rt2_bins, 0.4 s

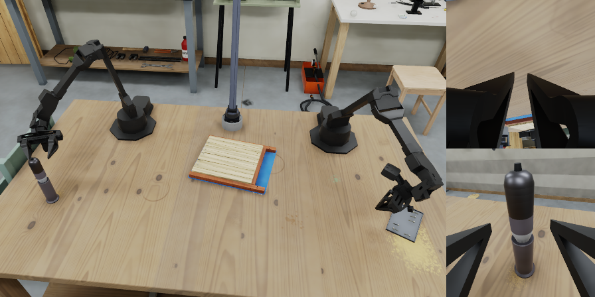R 473 -665 165, 91 33 -26, 34 -94 0, 60. L 499 551 67, -21 -49 -85, 81 -57 13, 13. Camera 1300 84 1005, -74 -7 -66, -10 100 0

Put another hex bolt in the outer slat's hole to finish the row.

0 128 128 128 128 128 128 24 148 183 107 139 148 155 204
